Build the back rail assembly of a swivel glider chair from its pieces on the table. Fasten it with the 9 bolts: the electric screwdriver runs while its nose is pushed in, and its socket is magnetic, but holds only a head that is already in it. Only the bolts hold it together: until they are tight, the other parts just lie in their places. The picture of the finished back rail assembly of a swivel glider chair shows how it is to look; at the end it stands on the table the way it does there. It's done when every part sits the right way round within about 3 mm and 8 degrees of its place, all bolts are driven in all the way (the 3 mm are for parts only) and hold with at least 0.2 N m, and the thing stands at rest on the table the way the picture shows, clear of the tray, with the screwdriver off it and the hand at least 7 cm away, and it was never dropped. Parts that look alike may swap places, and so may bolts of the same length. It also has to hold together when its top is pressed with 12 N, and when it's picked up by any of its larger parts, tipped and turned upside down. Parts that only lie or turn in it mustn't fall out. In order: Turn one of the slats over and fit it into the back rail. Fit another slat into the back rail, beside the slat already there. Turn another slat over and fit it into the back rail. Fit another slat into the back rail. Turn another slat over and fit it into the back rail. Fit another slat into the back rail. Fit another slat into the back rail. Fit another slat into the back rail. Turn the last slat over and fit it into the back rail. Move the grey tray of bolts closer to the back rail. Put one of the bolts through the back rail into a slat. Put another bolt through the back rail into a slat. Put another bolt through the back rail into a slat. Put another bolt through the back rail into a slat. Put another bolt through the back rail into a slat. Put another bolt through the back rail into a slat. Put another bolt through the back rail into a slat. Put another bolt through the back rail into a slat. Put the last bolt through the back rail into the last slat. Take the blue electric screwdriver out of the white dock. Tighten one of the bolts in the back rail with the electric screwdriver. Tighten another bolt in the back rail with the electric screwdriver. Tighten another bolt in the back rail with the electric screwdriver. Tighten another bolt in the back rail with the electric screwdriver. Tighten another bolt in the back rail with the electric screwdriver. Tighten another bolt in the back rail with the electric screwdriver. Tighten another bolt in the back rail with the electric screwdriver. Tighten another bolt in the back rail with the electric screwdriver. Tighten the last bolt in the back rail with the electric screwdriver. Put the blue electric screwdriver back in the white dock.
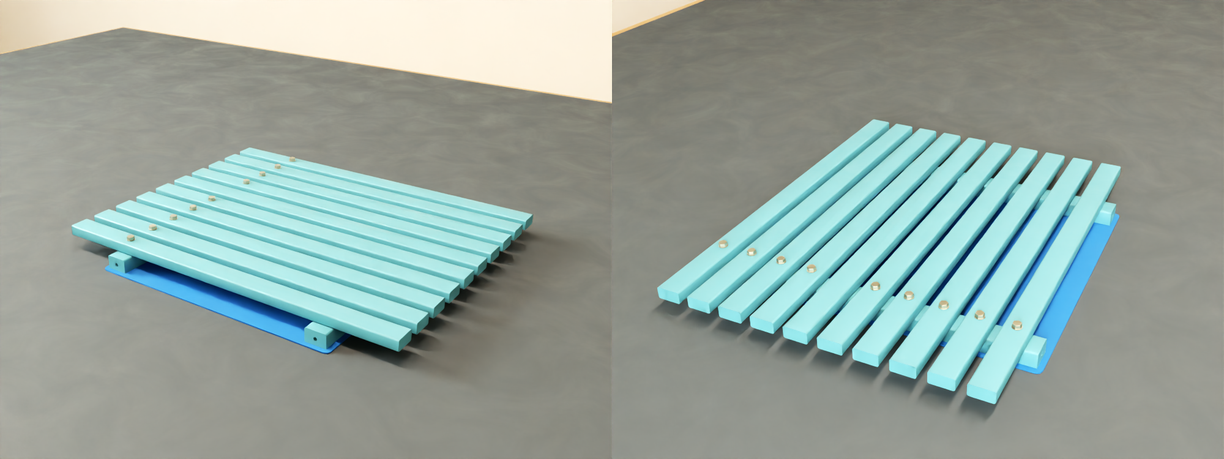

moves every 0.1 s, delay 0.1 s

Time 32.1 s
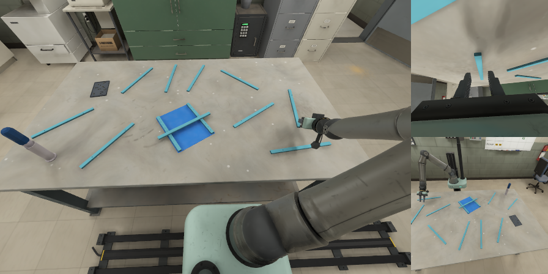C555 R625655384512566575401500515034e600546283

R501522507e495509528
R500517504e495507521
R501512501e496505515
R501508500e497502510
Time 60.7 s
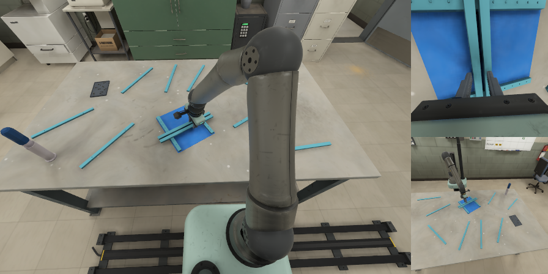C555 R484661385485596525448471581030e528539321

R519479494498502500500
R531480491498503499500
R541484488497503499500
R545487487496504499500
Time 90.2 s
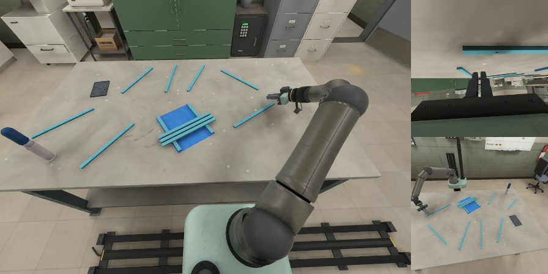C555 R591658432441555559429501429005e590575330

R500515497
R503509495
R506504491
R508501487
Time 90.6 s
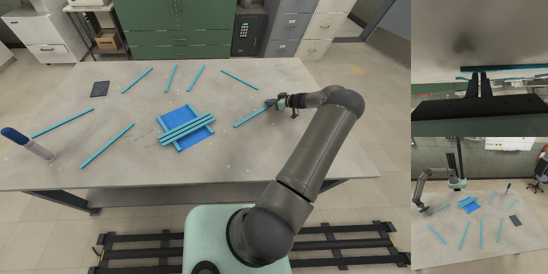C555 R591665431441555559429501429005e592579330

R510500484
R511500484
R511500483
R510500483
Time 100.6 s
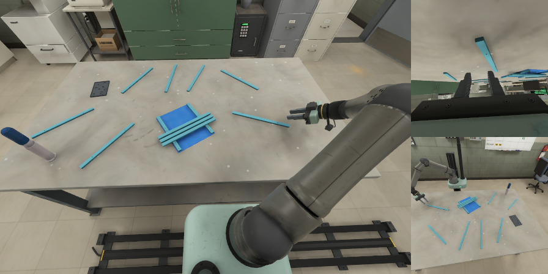C555 R607650390434562542448502415034e598559310

R510500490498488498500
hold
R501501500
hold
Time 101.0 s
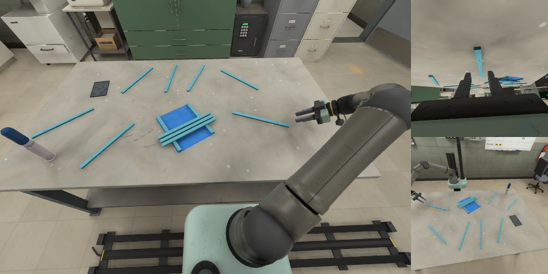C555 R612649385429566526466500406034e599564313

hold
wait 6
R498505500
R495513501
R493522502500499499500
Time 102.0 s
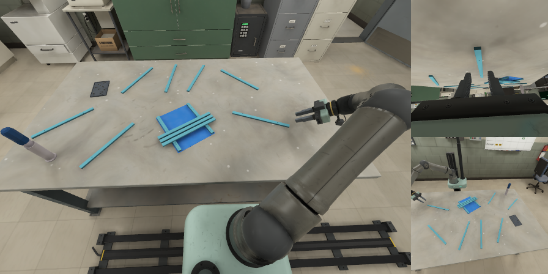C555 R612650386429566526465500406034e600565313

R491530503
R492530503
R495523502
R499515501
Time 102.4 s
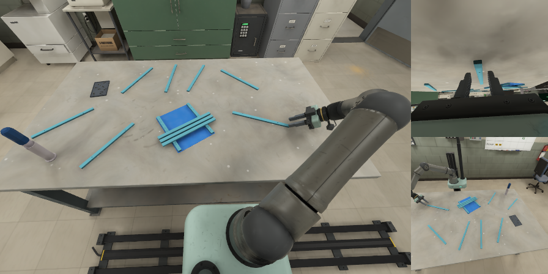C555 R609661387430566526466501406034e601569316

R500508500
hold
R500501500
hold
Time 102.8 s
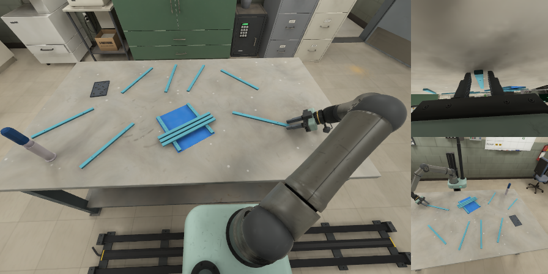C555 R608665387430566526466501406034e601572317

hold
hold
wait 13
R500500500500500500466
hold
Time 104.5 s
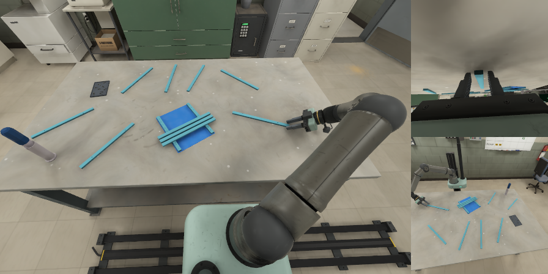C555 R608666387430566526466501406034e601572317

hold
hold
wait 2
R500498500
R499493499501500500500
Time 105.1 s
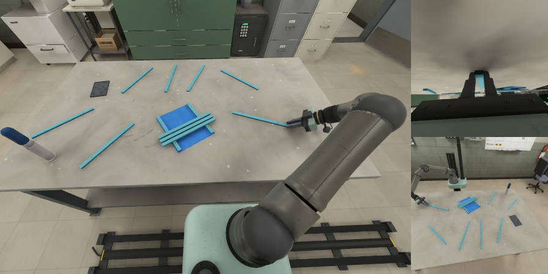C555 R608666387430567526466501406016e601572317

R496486500503498500500
R491478503508494499500
R484473508513490497500
R477470511518486495500
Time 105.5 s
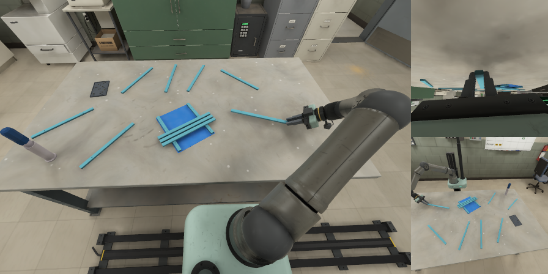C555 R605658388430566527472510404016e600568315

R472468513522483493500
R470469512524483492500
R468470512524483492500
R466471513524482492500
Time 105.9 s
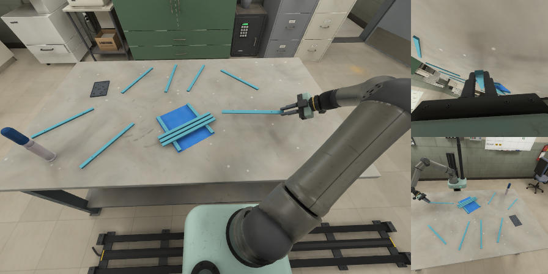C555 R593645393430565531499543410016e595557311

R465471513524482492500
R465472513523483492500
R465472513523483491500
R465472514524483490500
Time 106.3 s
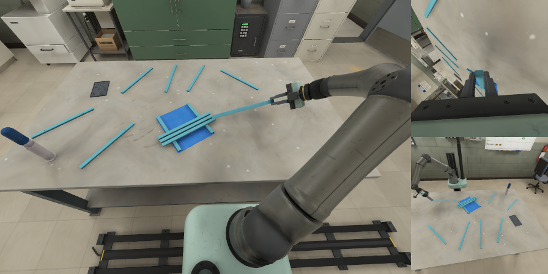C555 R577632399430563535529569434016e589548307

R465472515524483490500
R465473515523484490500
R466472515523484490500
R467470514523484489500
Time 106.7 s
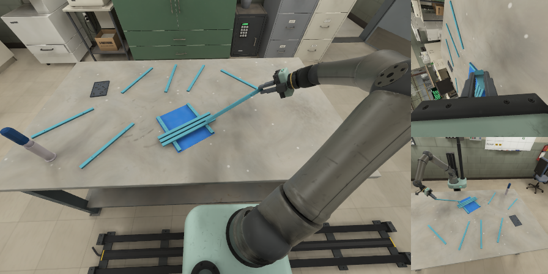C555 R561620405431561540554579472016e584542304

R467469513522485489500
R466467513522485489500
R465466513522485489500
R464467513522485488500
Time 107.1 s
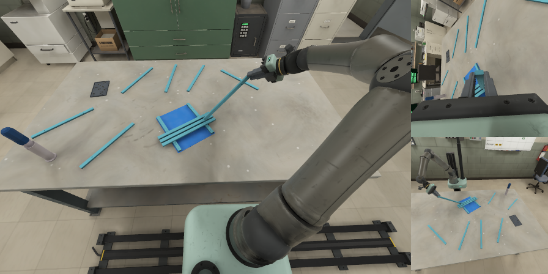C555 R547606411432559544570570513016e578538302

R463469514523484488500
R462472516523484487500e494498502
R462478516523485487500
R460483515523486487500
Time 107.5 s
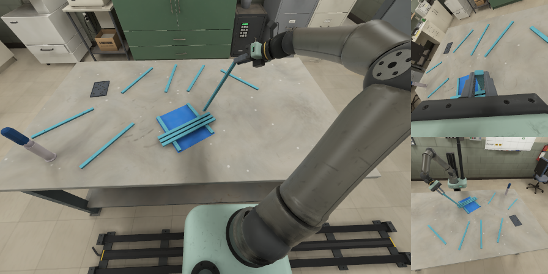C555 R530594417433557548574544551016e574535302

R462492514522486487500
R466503512520487487500
R477510508517490490500
R494512498511494494500
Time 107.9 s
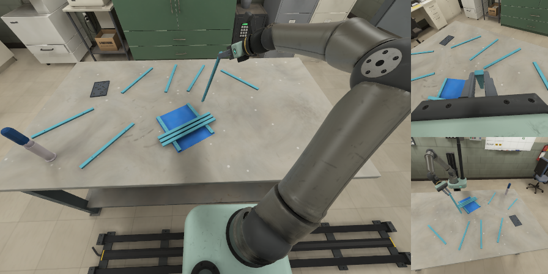C555 R515593423434555552566509574016e572537306

R510512489505497497500
R519512484
R525512481
R528513479
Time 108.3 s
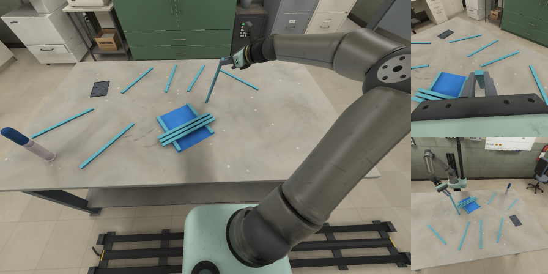C555 R519598418434553554564500577016e577538304

R530516477499499498500
R531521475498499497500
R531525475496500495500
R532528475493500492500
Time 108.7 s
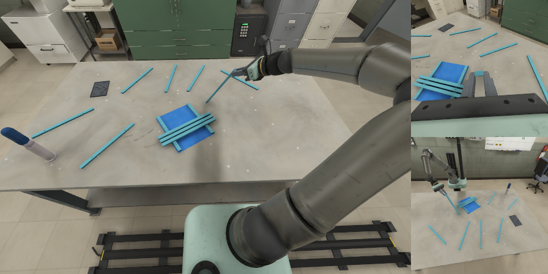C555 R533605408435555553563500578016e586539295

R530531475490500488500
R528533476487500485500
R526534478486500483500
R525536480486500482500
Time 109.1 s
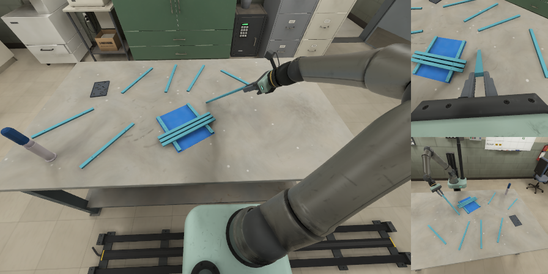C555 R546618396446572543563501578017e582535291

R523538481486500482500
R521540483486501482500
R519541485486501482500
R518542486486500482500
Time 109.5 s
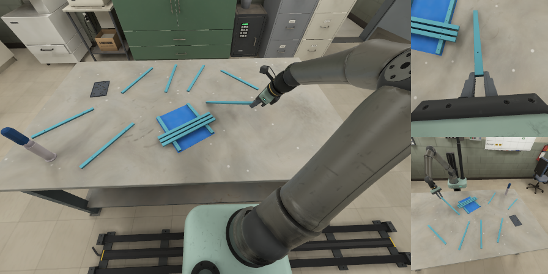C555 R556635388467590527564501577017e573532296

R515543488486500483500
R512544490486500483500
R509543492488500484500
R508539495491500487500
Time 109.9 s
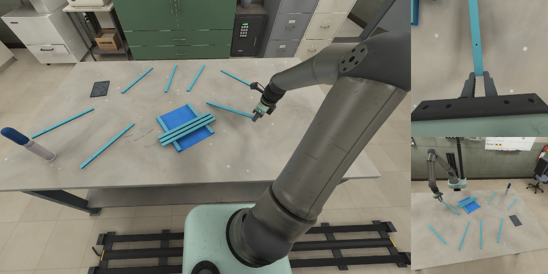C555 R562654383489599507563501577017e567536308

R506532497493500491500
R504523499
R502514499499500498500
R501507499
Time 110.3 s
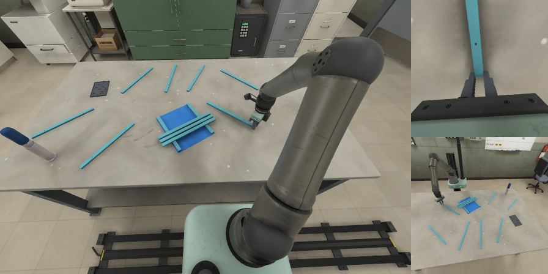C555 R564666381499600499563501577016e563542319

R500503499
R500501500500500499500
hold
hold
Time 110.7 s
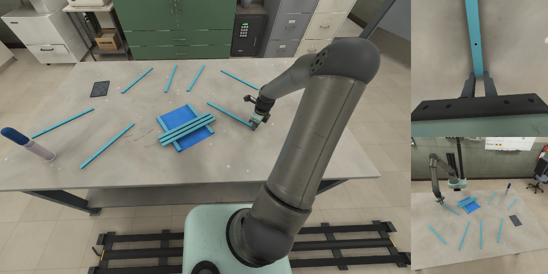C555 R564668381500600499563500577016e563543320

hold
R500500500499500500518
hold
R500500500500500500500
hold
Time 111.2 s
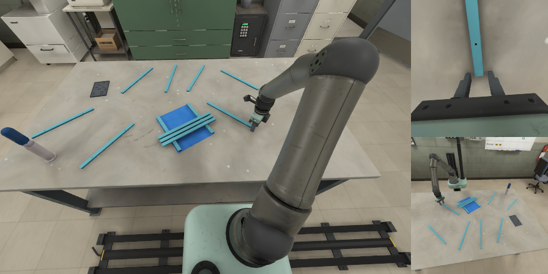C555 R564668381500600499563501577034e562543320

hold
R499499501
R496497503
R488496509
R479496517
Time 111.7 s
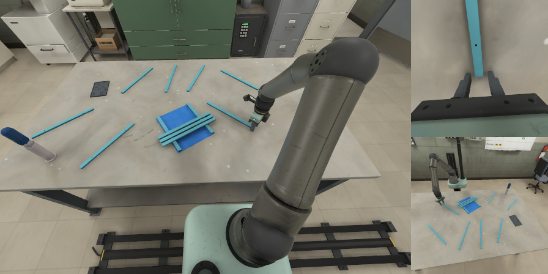C555 R564667382500600499563501577034e562543320

R471498524
R465500528
R462502528500500499500
R464503527
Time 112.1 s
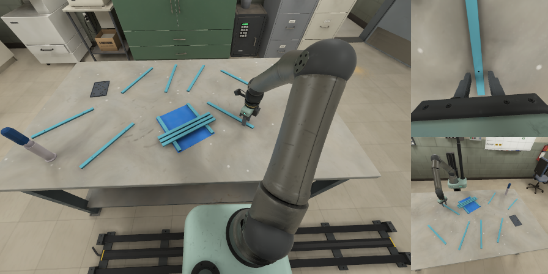C555 R552666392500600499563501577034e556546326

R472504521
R483504514
R492503507
R498502503
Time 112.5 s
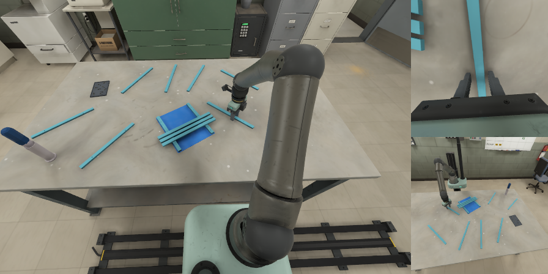C555 R540668401501600498563500577034e549551333

R500501501
hold
hold
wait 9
R500501500501500500466
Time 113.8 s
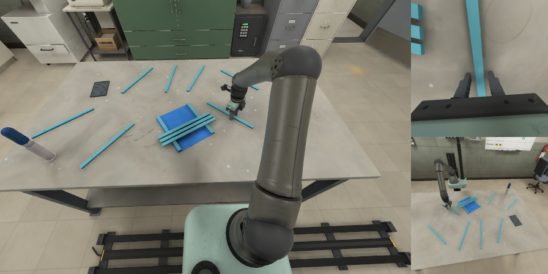C555 R539668402501600499563500577034e549552333

hold
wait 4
R500499501
R501495501
R498488499500499500500
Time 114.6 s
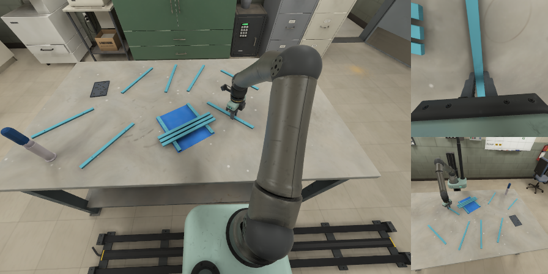C555 R539668402501600499563500577016e549552333

R493480496500496500500
R485478491499490500500
R476479484499482500500
R468483478500476500500
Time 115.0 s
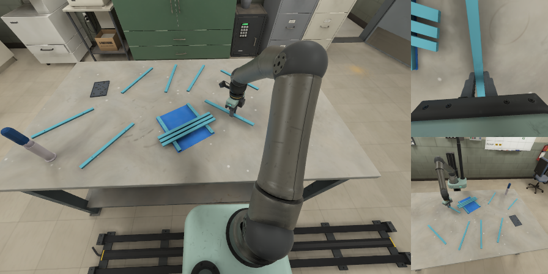C555 R536661400501600499557500582016e548548329

R463487474500473500500
R460491473499473500500
R458495473499473500500
R458500473500472501500
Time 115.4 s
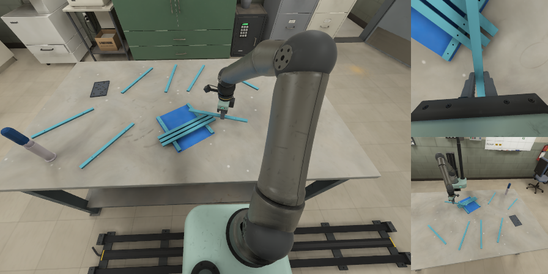C555 R521655389502600499522500598016e544541323

R459503473500472501500
R462505474500473500500
R464507475499474500500
R469507479499478501500
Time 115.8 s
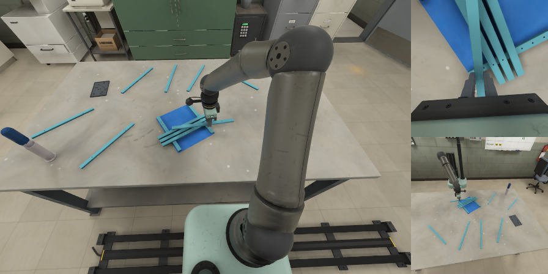C555 R503656378502600500479500598016e540538320

R478506486500484501500
R486504491500491500500
R494502496500497500500
hold
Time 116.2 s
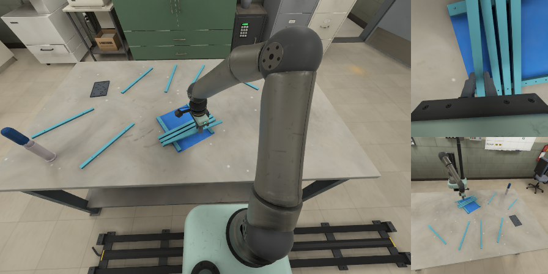C555 R493658371501600500455500590016e536539321

hold
hold
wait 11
R500502500500499500500
R500508500501499498500
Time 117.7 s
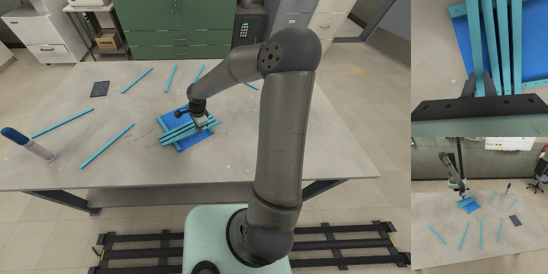C555 R492658371501600500455500589016e536539321

R500512500
R500511500
R501508500500500499500
R499505499
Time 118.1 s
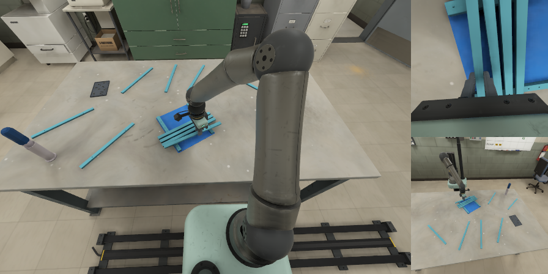C555 R493663371503600501454500589016e534541323

R498503498
R499503498
R499503499
R500503499
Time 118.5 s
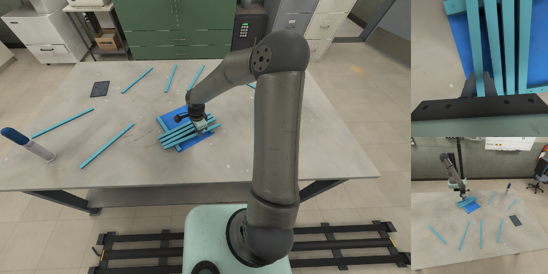C555 R492664371503600501455501589016e534541324

R500504500
R500504500
R500504500
hold
hold
